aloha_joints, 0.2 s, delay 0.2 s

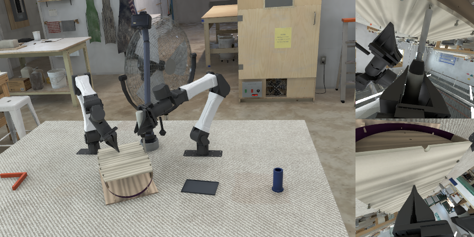R joints 35 -10 118 39 69 1, 284 -67 129, 21 59 -78, -68 66 31, 0. L joints 46 -34 134 7 90 0, 300 50 229, 66 -69 -28, 72 69 1, 29. Camera 1657 535 852, -91 -20 -37, -18 98 -8
[0.810, -0.590, 2.336, 0.113, 1.575, -0.004, 0.39, 0.610, -0.171, 2.054, 0.679, 1.199, 0.018, 0.00]

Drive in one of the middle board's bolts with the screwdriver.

[0.810, -0.590, 2.336, 0.115, 1.575, -0.004, 0.26, 0.610, -0.171, 2.054, 0.679, 1.199, 0.018, 0.00]
